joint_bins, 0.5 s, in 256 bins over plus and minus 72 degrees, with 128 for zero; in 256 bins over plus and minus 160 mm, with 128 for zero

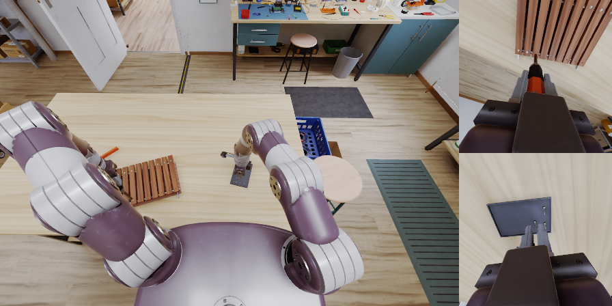R joints -19 72 18 69 1 21 117, 478 -40 825, 0 1 -100, -99 15 0, 12. L joints 47 32 35 86 -1 27 -27, 335 478 992, -1 -1 -100, 33 -94 0, 31. Torso joints 851. Base. Camera 14 5 1714, 55 1 -83, 2 -100 0

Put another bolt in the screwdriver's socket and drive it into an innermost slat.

128 128 128 128 128 128 128 33 128 129 128 127 128 127 128 0 128 128 128 128
